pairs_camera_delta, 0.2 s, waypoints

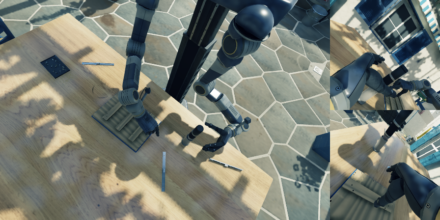R -84 95 878, -16 47 87, 81 56 -15, 71, tips 15 -12 123, 15 106 124, 6 44 74, -10 40 66, -21 39 59. L 200 120 805, -95 -26 -16, 14 -83 54, 96, tips 15 12 123, 21 -106 124, 4 -106 125, -12 -107 122, -28 -104 102. Base. Camera 907, 17 -42 -89

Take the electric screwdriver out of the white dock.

R: grip=-1 thumb thumb_x=+0 thumb_y=+0 thumb_z=+0 index index_x=+0 index_y=+0 index_z=+0 middle middle_x=+0 middle_y=+0 middle_z=-1 ring ring_x=+0 ring_y=+0 ring_z=+0 little little_x=+0 little_y=+0 little_z=+0 | L: position x=-14 y=-5 z=-2 rotation rx=-0.2 ry=+0.6 rz=-0.3 thumb thumb_x=+0 thumb_y=+0 thumb_z=+0 index index_x=+0 index_y=+0 index_z=+0 middle middle_x=+0 middle_y=+0 middle_z=+0 ring ring_x=+0 ring_y=+0 ring_z=+0 little little_x=+0 little_y=-1 little_z=+0 | base forward=+0 left=+0 turn_left=+0.0
